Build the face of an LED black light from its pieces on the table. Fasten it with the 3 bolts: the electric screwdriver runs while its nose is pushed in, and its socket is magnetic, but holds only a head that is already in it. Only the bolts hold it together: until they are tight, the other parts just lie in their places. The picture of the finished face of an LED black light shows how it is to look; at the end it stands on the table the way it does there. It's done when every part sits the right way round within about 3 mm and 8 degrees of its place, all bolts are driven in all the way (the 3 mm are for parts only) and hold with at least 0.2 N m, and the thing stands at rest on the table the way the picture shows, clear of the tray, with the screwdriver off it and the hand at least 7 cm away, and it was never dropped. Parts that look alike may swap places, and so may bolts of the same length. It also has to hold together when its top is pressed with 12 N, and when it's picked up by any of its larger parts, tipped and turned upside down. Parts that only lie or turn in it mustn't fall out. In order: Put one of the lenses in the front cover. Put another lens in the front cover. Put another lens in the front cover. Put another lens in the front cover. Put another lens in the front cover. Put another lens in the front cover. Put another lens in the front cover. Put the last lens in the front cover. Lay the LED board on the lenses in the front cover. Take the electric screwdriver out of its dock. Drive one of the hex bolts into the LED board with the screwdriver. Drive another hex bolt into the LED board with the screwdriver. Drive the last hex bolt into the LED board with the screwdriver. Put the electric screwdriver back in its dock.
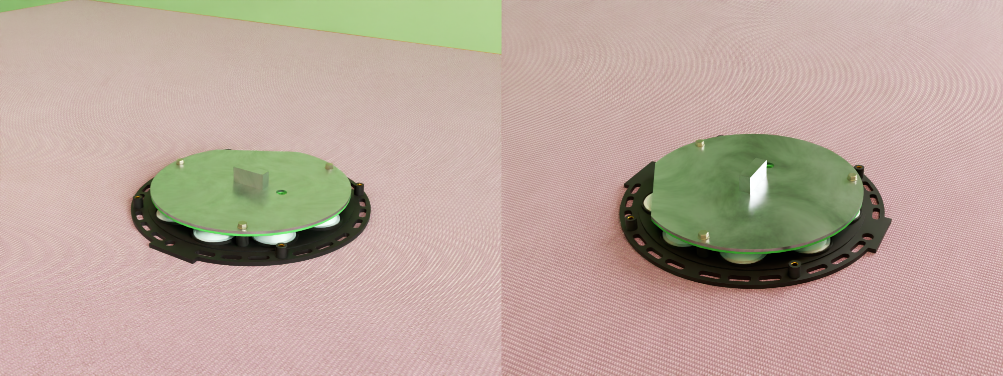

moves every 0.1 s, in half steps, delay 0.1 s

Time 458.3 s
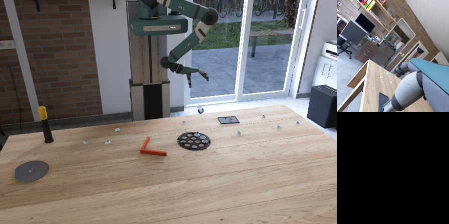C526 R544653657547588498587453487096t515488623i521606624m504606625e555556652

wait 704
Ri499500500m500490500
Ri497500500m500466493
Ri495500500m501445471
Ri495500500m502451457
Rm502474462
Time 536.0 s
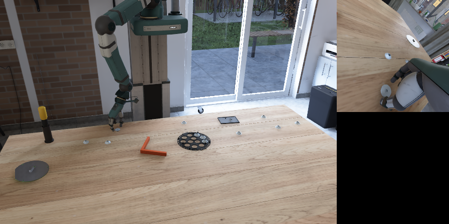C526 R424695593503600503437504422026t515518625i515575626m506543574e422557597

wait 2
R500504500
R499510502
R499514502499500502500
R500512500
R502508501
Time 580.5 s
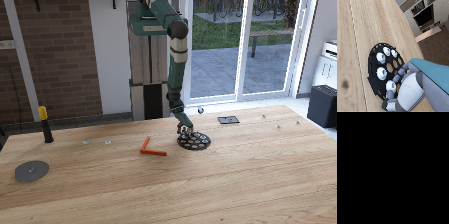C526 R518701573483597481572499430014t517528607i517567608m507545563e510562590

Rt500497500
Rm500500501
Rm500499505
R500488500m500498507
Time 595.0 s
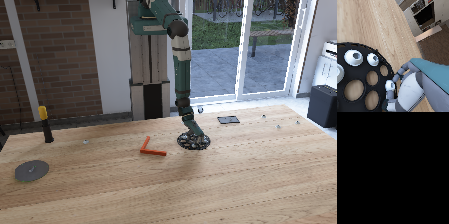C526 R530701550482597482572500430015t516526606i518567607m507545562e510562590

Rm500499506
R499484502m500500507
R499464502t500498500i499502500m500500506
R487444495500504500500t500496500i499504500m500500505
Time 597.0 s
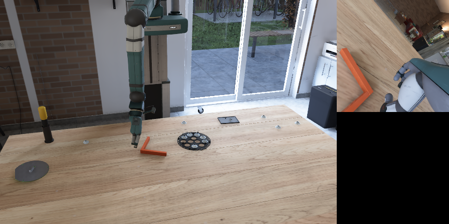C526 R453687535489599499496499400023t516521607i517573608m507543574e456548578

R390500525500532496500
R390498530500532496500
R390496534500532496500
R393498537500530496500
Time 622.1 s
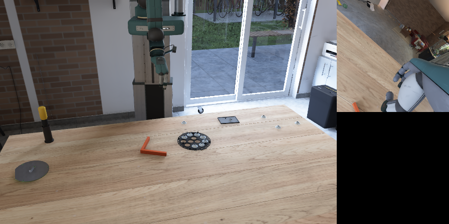C526 R483615536500600500509500400017t517524606i517570607m507543574e475479593

R477500499500504500500 B499500422
R480500500500504500500 B500500420
R485500500 B500500418
R489500500500502500500 B500500417
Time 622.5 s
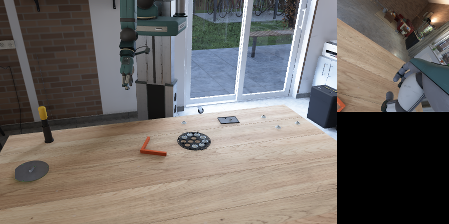C526 R446615537499600500482500402017t517524606i517570607m507543574e453479595

R493500501 B499500418
B499500420
R501500503 B500500422
R505500498 B500500424
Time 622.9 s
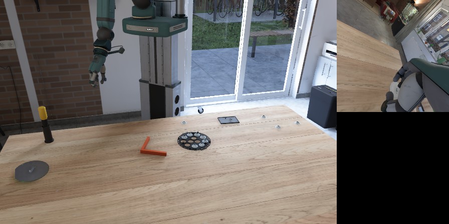C526 R413615548499600500459500409017t517524606i517570607m507543574e433479602

R509500495500498500500 B499500429
R514500493500496500500 B499500434
R518498493500494500500 B500500440
R520498489500494500500 B500500447
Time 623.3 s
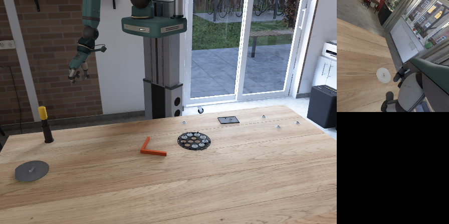C526 R392615559499600500444500417017t517524606i517570607m507543574e423479608

R522500483500494500500 B500500454
R525500482500494500500 B500500461
R527500481500494500500 B500500469
R528500479500494500500 B500500478
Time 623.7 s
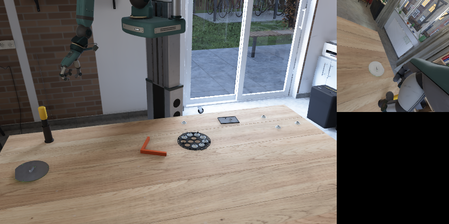C526 R382615567499600500437500422017t517524606i517570607m507543574e416479614

R529500477500492500500 B500500487
R532500476500492500500 B499500495
R531500478500492500500 B494500500
R525500482500494500500 B484500503
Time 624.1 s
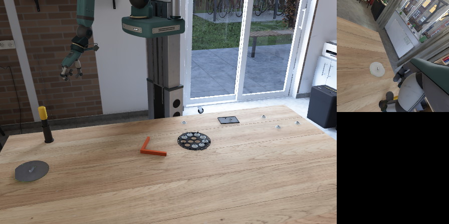C526 R385615565500600500439500420017t517524606i517570607m507543574e417479614

R520498489 B474500504
R515496495498498499500 B464500505
R510496498 B455500505
R507498499 B448500506
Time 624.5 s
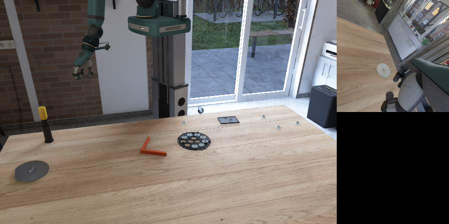C526 R402615571500600500442500418017t517524606i517570607m507543574e432479621

R506498500500498500500 B442500507
R505500498 B437499508
R505500498 B434499509
B432499507
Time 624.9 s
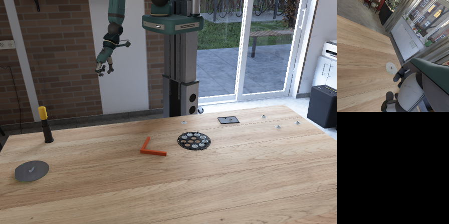C526 R423615583500600500445500417017t517524606i517570607m507543574e449479632

R499498502 B432500506
B434500507
B438499508
R501502498 B443499508
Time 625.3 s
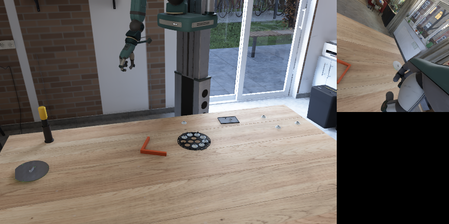C526 R451614602500600500447500415017t517524606i517570607m507543574e479479653

R498502499 B450500505
R493502501 B458500503
R490500502500502500500 B467500504
B476500503
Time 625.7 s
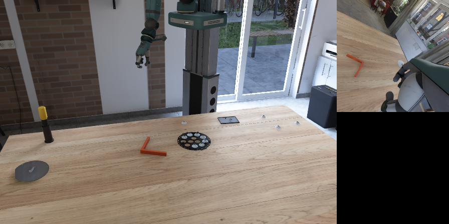C526 R467614614500600500448500415017t517524606i517570607m507543574e494479665

R496502498 B487500502
R496502500
R491502501
hold
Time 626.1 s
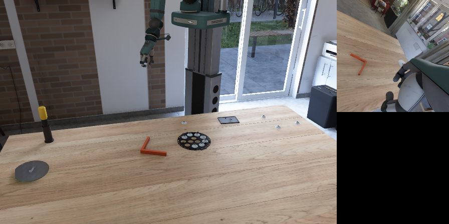C526 R469615616500600500448500415017t517524606i517570607m507543574e496479667

hold
hold
hold
hold
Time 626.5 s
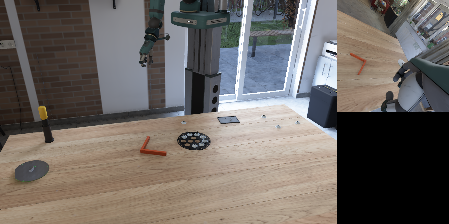C526 R469614616500600500448500415017t517524606i517570607m507543574e496479667

hold
hold
hold
hold
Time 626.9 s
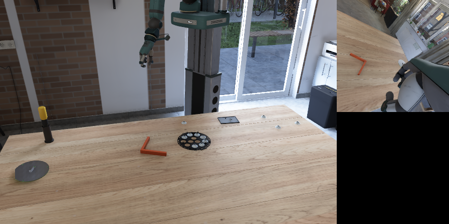C526 R469615616500600500448500415017t517524606i517570607m507543574e496479667

R500502500
R500508500
R500520500e500520500
R500534500e501534503
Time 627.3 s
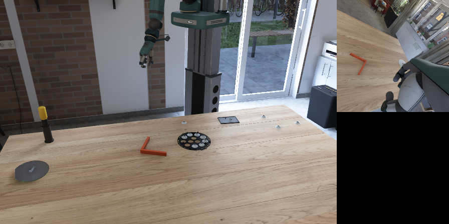C526 R469616616500600500448500415017t517524606i517570607m507543574e496480667

R500544500e502546505
R500550500e501552503
R500560500e501560503
R498566499e502568505
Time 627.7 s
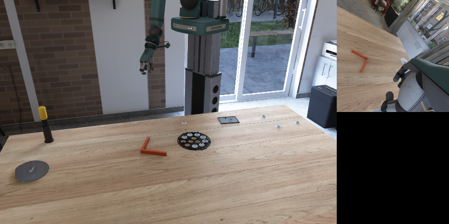C526 R469628616500600500448500415017t517524606i517570607m507543574e495492666

R498568499e505572509
R500568500e507574514
R501566503e512574518
R499560502e514570523
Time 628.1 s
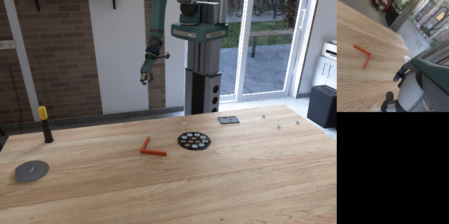C526 R469643616500600500448500415017t517524606i517570607m507543574e494506664

R500552500e517564527
R500544500e518556529
R500534500e518546529
R500520500e518532529
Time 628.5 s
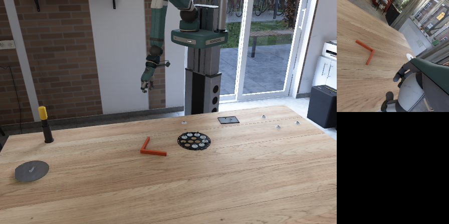C526 R469653616500600500448500415017t517524606i517570607m507543574e494516664

Re517518527
Re511508520
hold
hold
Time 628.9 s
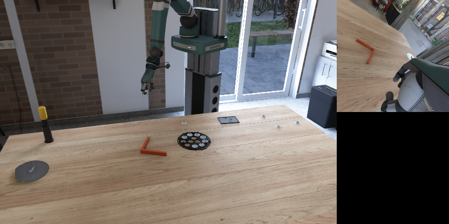C526 R469654616500600500448500415017t517524606i517570607m507543574e496518667

hold
hold
R499502502
R499508502
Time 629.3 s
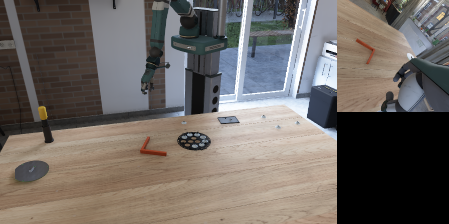C526 R469654616500600500448500415017t517524606i517570607m507543574e496518667

R500520500e500520500
R500534500e501534503
R500544500e503544503
R500550500e501552503
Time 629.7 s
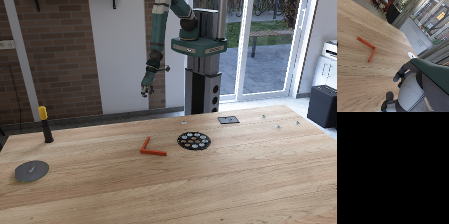C526 R469661616500600500448500415017t517524606i517570607m507543574e496525667

R500560500e501560503
R498566499e503568503
R500568500e505572509
R500568500e508574512
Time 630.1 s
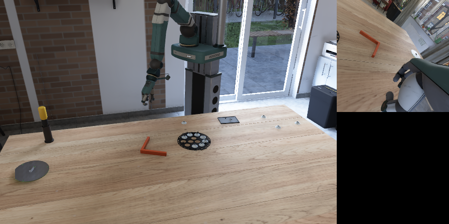C526 R469675616500600500448500415017t517524606i517570607m507543574e495538665

R500566500e510574517
R500562500e512572523
R500554500e517564527
R500544500e518556529
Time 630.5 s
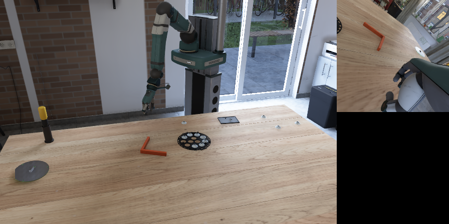C526 R469687616500600500448500415017t517524606i517570607m507543574e494548664

R500534500e518546529
R499522502e518532529
Re515518526
Re513510521
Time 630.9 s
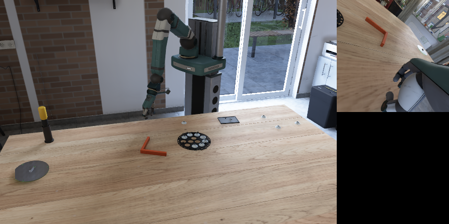C526 R469693616500600500448500415017t517524606i517570607m507543574e495557666

hold
hold
hold
hold
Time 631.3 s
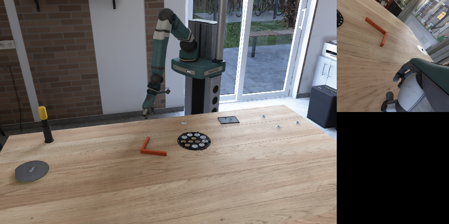C526 R469693616500600500448500415017t517524606i517570607m507543574e496557668

hold
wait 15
Rt500499500i500501500
R501488498t500496500i500504500
R501468498
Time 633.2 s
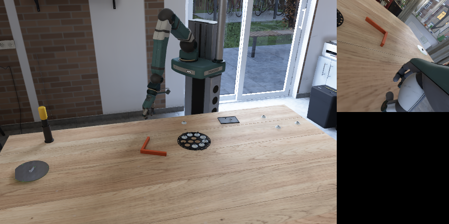C526 R469693616500600500448500415018t517524606i517570607m507543574e496557667

R523464497500494500500
R558474490500488500500
R587492489500482500500
R602506491500478500500
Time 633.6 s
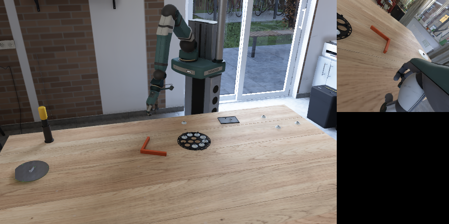C526 R479687614500600500455500411023t517520606i517573608m507543574e503552669

R608514496501476498500
R610514496501476498500
R611512499501476498500
R610514503501476498500
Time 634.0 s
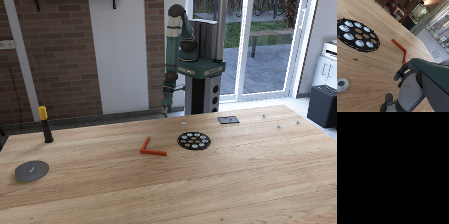C526 R499689614500600500469500405023t517520606i517573608m507543574e511552666

R597524506501478498500
R581538508500480500500
R556544506500486500500
R529542503
